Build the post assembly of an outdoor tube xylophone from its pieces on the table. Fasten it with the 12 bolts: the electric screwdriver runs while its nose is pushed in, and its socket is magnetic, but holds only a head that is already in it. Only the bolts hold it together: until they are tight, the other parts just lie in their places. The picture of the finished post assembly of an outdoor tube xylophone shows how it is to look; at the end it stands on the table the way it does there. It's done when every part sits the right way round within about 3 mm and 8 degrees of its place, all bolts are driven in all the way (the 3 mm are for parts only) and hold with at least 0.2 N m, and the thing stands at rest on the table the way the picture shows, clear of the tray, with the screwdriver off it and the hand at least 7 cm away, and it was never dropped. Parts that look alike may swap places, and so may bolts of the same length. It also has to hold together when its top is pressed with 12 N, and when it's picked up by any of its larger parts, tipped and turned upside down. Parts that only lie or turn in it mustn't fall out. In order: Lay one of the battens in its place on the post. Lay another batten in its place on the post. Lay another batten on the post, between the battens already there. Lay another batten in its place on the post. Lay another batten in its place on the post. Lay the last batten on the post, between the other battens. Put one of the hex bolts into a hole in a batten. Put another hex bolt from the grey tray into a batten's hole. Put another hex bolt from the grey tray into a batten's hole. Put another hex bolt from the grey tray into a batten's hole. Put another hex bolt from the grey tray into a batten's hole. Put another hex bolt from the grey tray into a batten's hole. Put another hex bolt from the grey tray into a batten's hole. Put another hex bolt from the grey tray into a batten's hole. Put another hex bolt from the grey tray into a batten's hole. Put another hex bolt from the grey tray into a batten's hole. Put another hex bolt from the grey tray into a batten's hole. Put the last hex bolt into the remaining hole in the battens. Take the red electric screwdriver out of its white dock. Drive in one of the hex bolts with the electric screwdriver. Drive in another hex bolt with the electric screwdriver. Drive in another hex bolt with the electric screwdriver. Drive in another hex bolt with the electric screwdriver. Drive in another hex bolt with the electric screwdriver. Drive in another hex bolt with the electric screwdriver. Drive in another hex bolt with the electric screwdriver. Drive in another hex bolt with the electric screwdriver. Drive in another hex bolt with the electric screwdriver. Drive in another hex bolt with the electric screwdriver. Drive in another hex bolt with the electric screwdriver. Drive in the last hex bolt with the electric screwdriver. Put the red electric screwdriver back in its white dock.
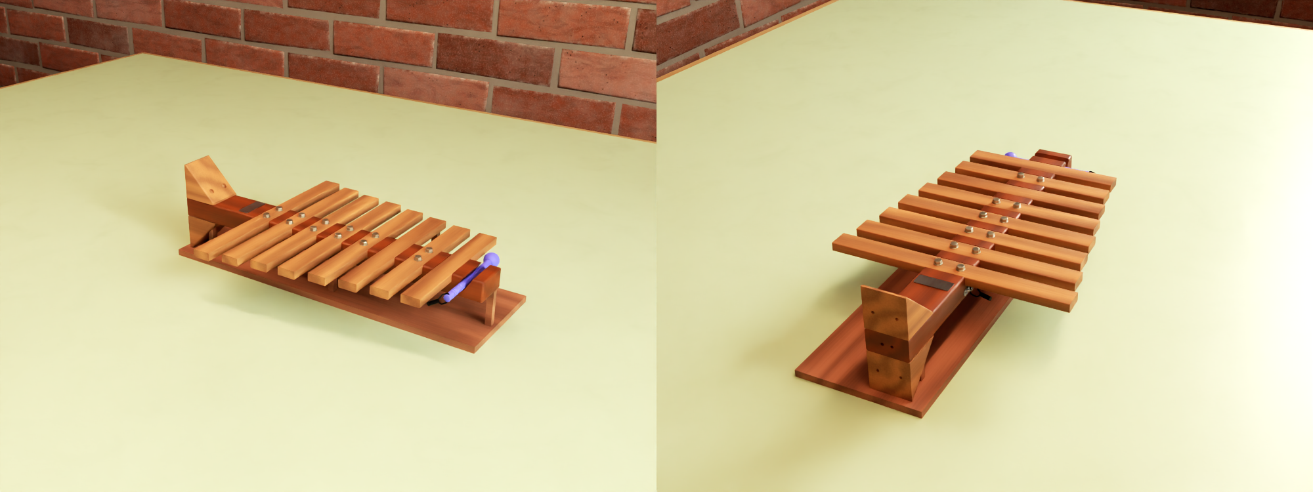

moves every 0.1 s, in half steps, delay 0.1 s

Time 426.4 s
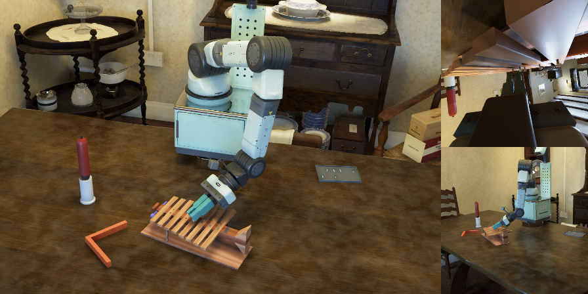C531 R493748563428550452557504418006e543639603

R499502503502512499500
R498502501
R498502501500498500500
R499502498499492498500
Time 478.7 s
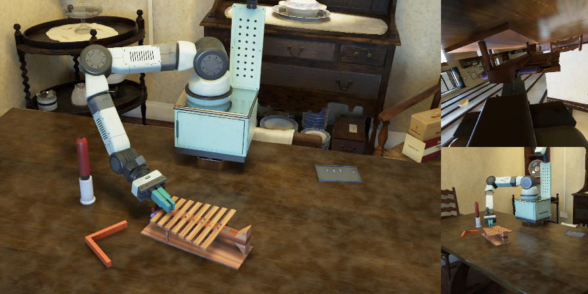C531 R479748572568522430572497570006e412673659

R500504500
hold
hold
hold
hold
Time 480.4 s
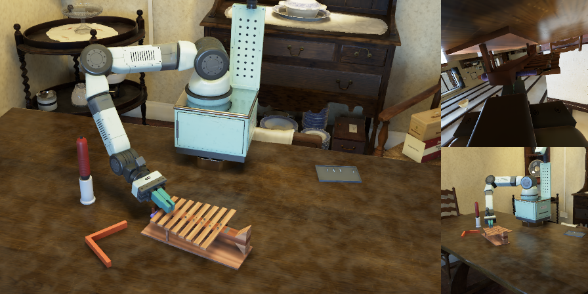C531 R478749572568522430572497570006e413671655

hold
hold
hold
hold
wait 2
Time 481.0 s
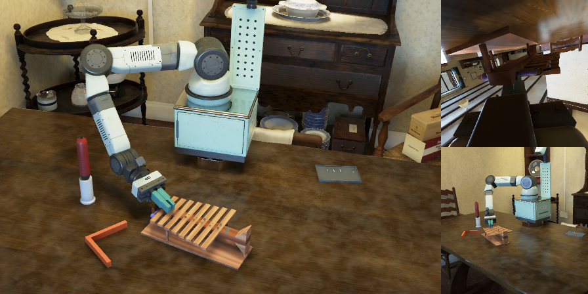C531 R478749572568522430572497570006e413671655

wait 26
R500498500500500500514
R500498500500500500506
hold
hold
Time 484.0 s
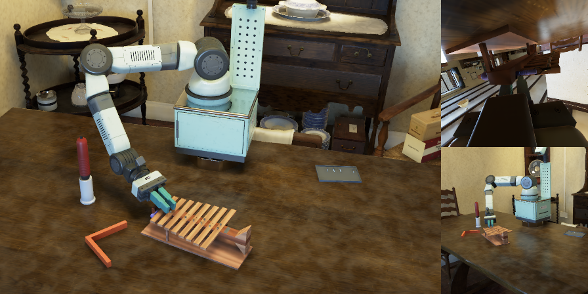C531 R478749572568522430572497570017e413671655

hold
hold
hold
R500496500
R503490501500500500504
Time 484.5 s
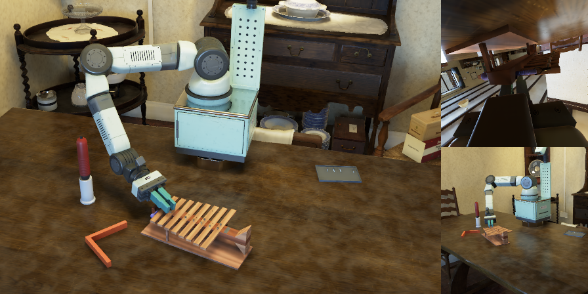C531 R478749572568522430572497570012e413671655

R506478504500496500500
R513470508500490500500
R531464515500476500500
R546466522500462500500
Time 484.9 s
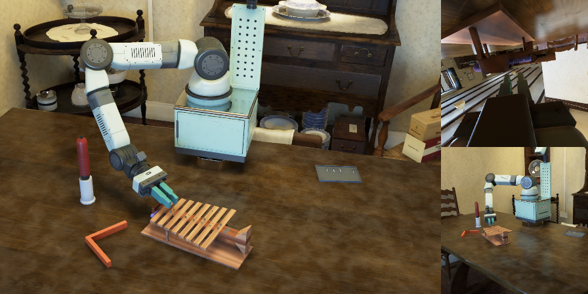C531 R481744573572522434568497573016e413666655

R553472526501448502500
R555482532501440502504
R558488533501438504500
R559490535501440504503
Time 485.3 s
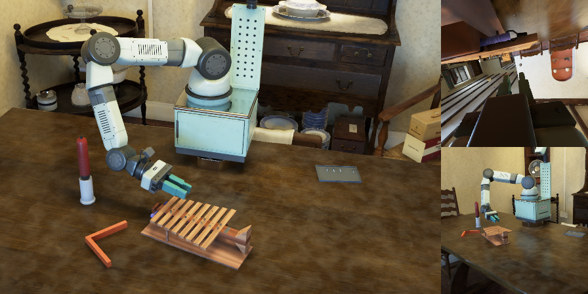C531 R492738579591523465537498593020e420655639

R564490539500438506500
R568492542498438507503
R577492545499438509500
R582494548498438511503
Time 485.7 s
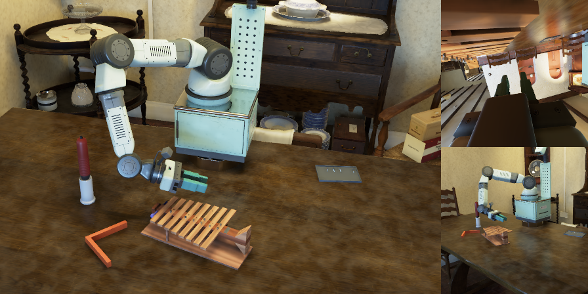C531 R505736588596528507493499600026e432649622

R585496549496442512500
R589496550495444510500
R592498551493446511500
R594500552489448512505
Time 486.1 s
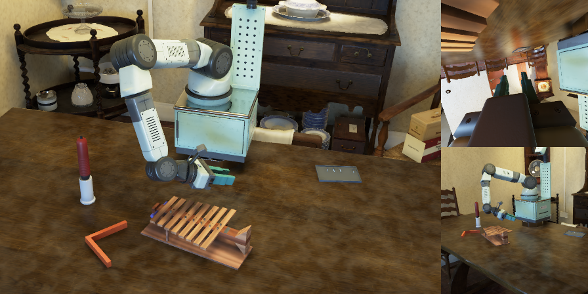C531 R524736598582536544453499588029e450644607

R595500554488452513500
R590502551487458511500
R590506553485460512500
R590508553485462512505e603482479
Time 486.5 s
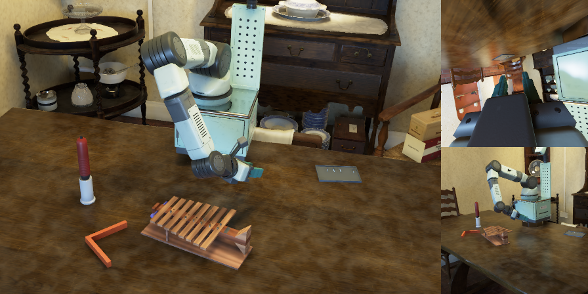C531 R543736609560547565426501567034e472639598

R593506555482464510500
R588506552480466509500
R590506551477468508500
R591510549477472508503
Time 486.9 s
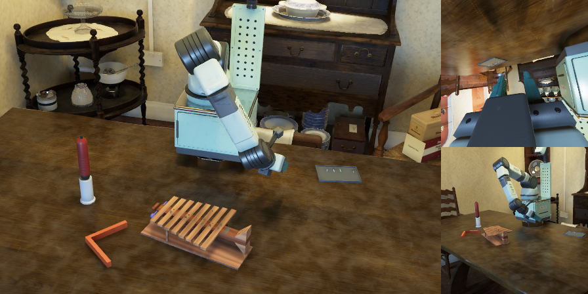C531 R563737621537560570411503545039e495635595

R589512548477474506500
R592512551474474505500
R589514554472478504500
R585516551470480504500
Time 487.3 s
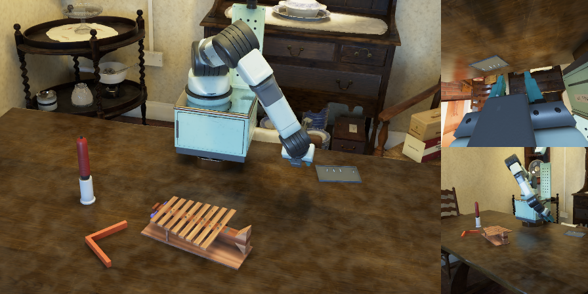C531 R581740631521574564404505526042e520630598

R590520551467480503500
R589522548465482502500
R587524550464486500500
R586526553461490499500
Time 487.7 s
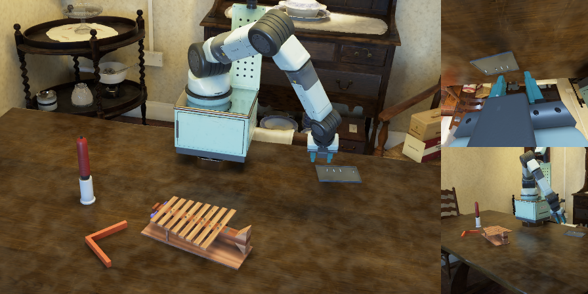C531 R600744642512587547401507511042e544626611

R585530551457492498500
R585534551454494497500
R583538551454496495500
R580542548458500495500
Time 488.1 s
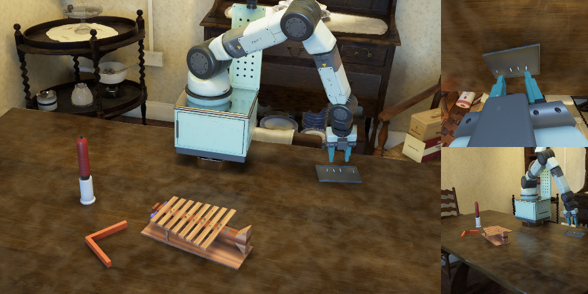C531 R618751653512597519401511503042e567623636

R569544540469500496500
R555544530482500498500
R534536520491500499500
R515522507
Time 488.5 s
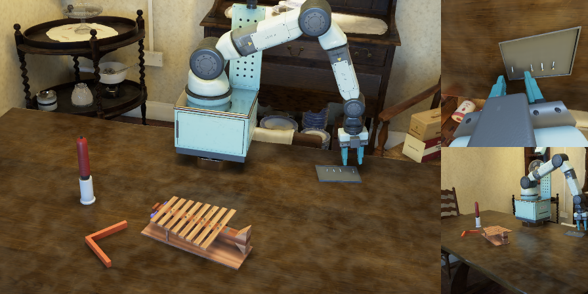C531 R631760661514599501401514500042e582630664

R505510502
hold
hold
hold
hold
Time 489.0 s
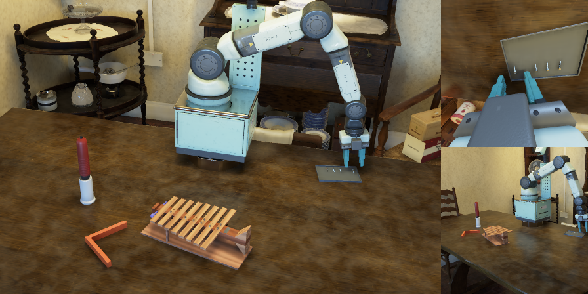C531 R633762662514599500401514500042e584633666

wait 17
R500502500500500500469
R500504500
R500508500
R500508500
R499508498
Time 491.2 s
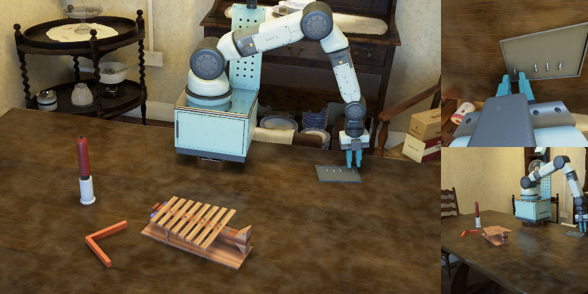C531 R632763662514599500401514500014e584634666

R500506500
R500502500
hold
hold
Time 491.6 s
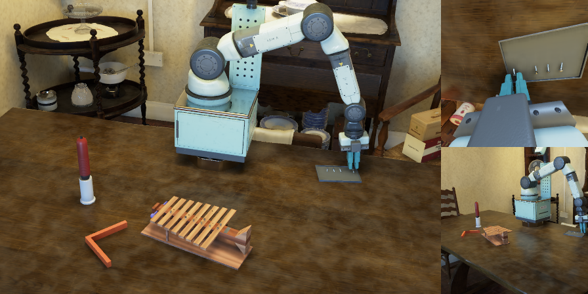C531 R632764662514599500401514500011e585635666

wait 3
R500502500
R500506500
R500510500
R500510500
R500508500
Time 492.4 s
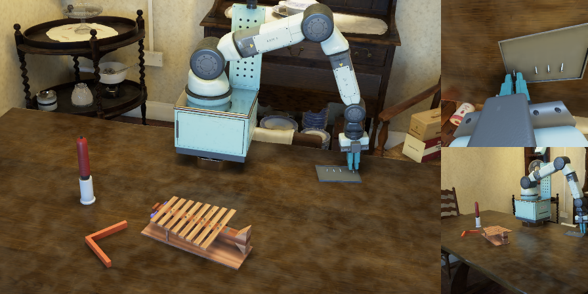C531 R632765662514599500401514500011e585636666

R500506500
R500504500
R500504500
R502504499
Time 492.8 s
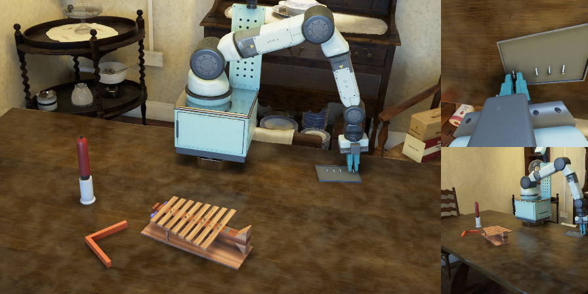C531 R632767662514599500401514500011e585637666

R500500500
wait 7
R500500500500500500489
hold
hold
R502500499
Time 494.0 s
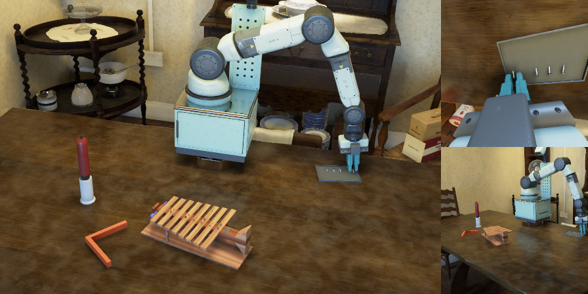C531 R632767662514599500401514500011e586637666

hold
hold
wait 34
R498494501
R497486499
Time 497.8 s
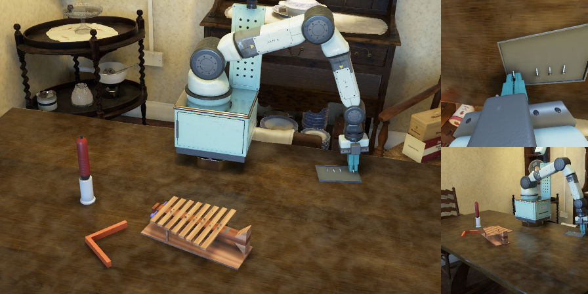C531 R633767662514599500401514500006e586637666

R487472492504500501500
R471460485511500502500
R454452471522500501500
R436448463532500502500
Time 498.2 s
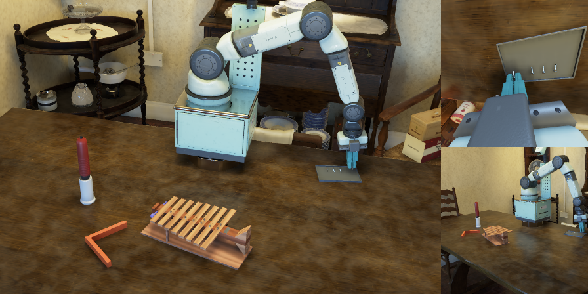C531 R630761660514599504401514501006e582632661

R424450459539504501500
R418454454541506503500
R417462455539510501500
R411466452538512500500
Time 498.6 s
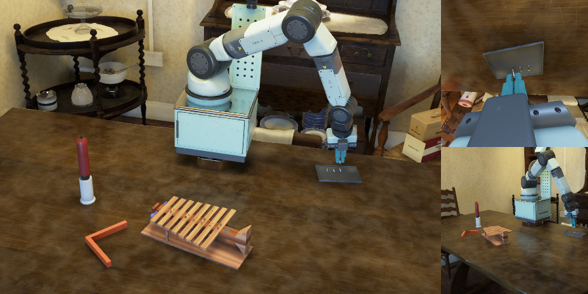C531 R615751652513595527401512506006e566625633

R414472454534514499500
R411476450531518498500
R411478450529520498500
R411480450527522497500
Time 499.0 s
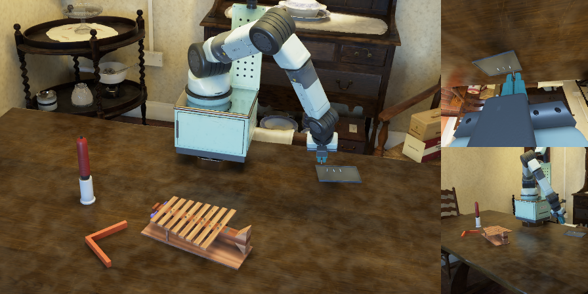C531 R597744642518586547402510519006e542625610

R410482447524524496500
R408484447523528494500
R408486449521528493500
R408486449519530493500
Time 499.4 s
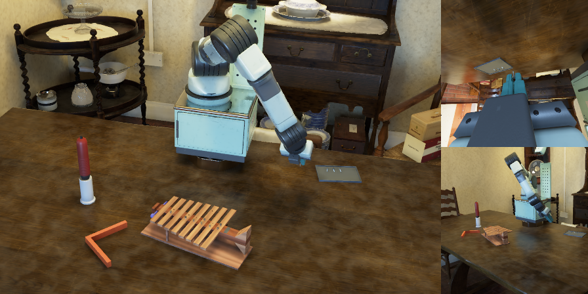C531 R578740631530576558408508538006e515628599

R408486449516532492500e367514495
R412488448516534492500
R410490447514536491500
R410494449512538492500
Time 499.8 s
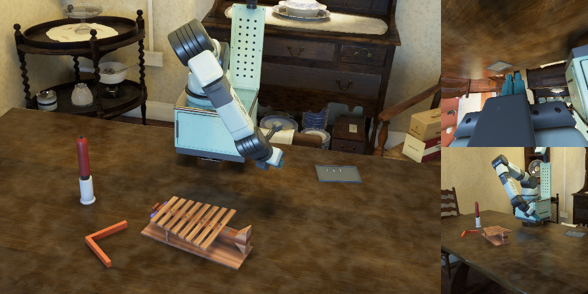C531 R558737620548566557420507560006e487630598

R408496449512542492500
R408496449511544490500
R408496447509548489500
R404498444507552489500
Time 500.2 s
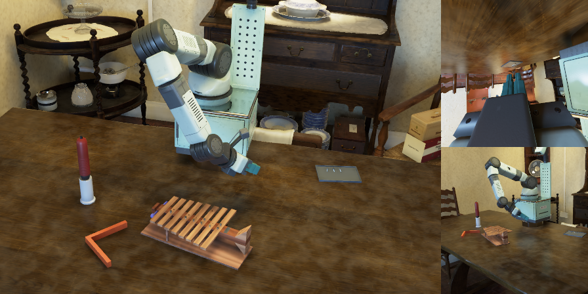C531 R539736609568557545442505581006e463633605

R403498447506554492500
R408500449504556492500e402520578
R413502452501558491500
R418506454501560491500
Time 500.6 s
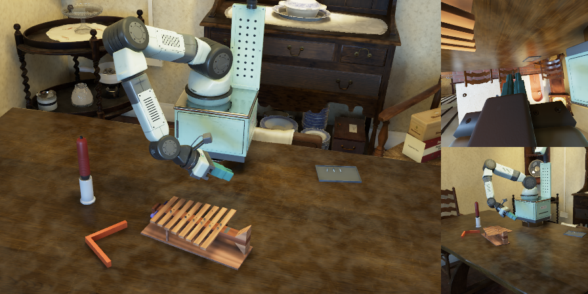C531 R519736597584551517478505597006e441636619

R424510457500562494500
R431510458501560496500
R433508460499562496500
R437508465499562496500
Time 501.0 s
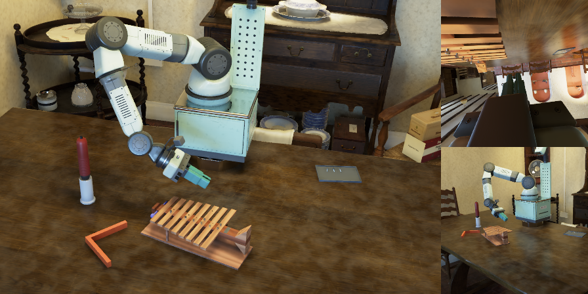C531 R503737588586547479522504598006e425643638

R439512466499558498500
R439516466499554498500
R442520467500544500500
R448524473500530500500
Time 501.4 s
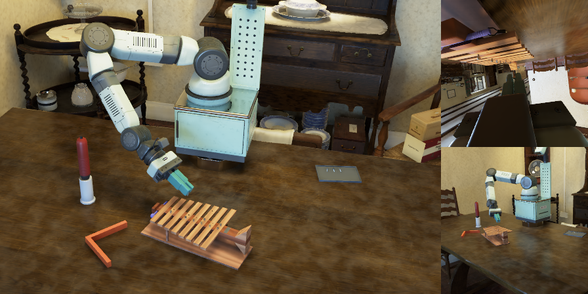C531 R490740580571545445560504580006e413658660

R461524480500516500500
R479520488
R492512494
hold
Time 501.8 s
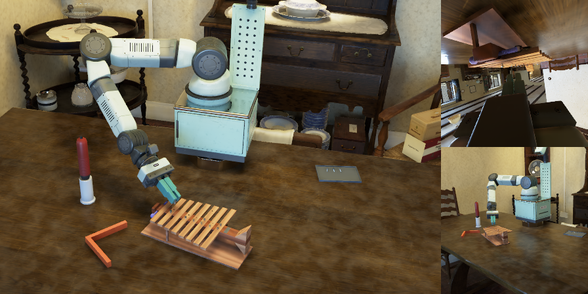C531 R482745576562545436570503571006e411668668

hold
R500500500
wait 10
R500504500
R500508500
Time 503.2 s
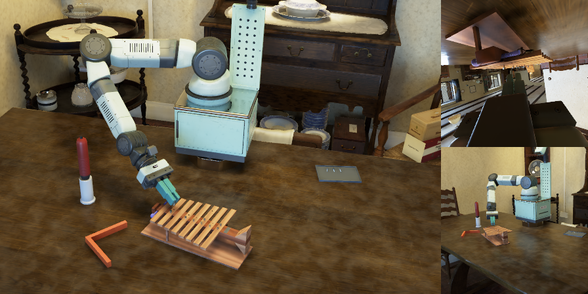C531 R481745576562545436570503571006e411668667

R500510500
R500510500
R500510500
R500508500
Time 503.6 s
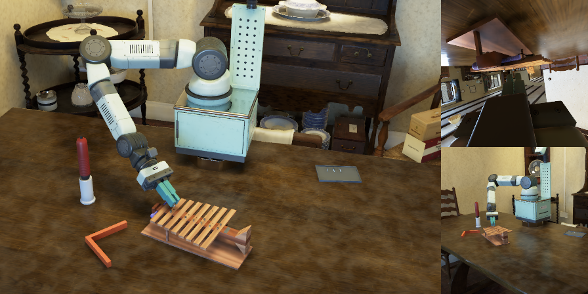C531 R481747576562545436570503571006e411669667

hold
R500502500
hold
hold
hold
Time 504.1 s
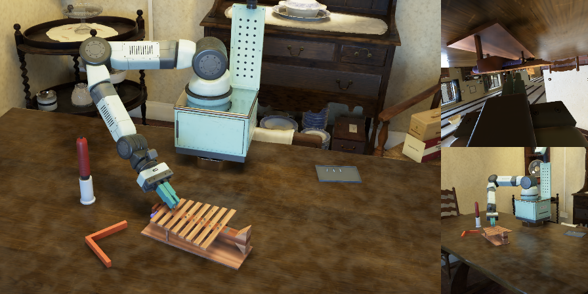C531 R481748576562545436570503571006e411670667

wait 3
R500502500
R500504500
R500504500
R500504500
R503504501500496500500
